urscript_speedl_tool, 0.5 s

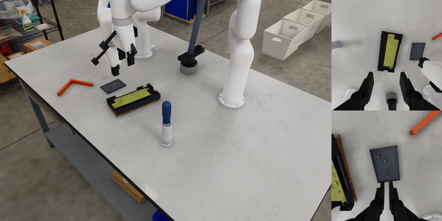R -258 725 1133, -1 100 0, -54 0 84, 9. L -164 552 964, 0 100 0, -66 0 75, 55. Camera 818, 0 66 75, 100 0 0

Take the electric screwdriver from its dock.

speedl(in_tool([-0.003, -0.002, 0.011, 0.00, 0.00, 0.00]), a=5) # right
rq_move(227) # right
speedl(in_tool([0.022, -0.224, 0.000, 0.00, 0.00, 0.00]), a=5) # left
rq_move(97) # left
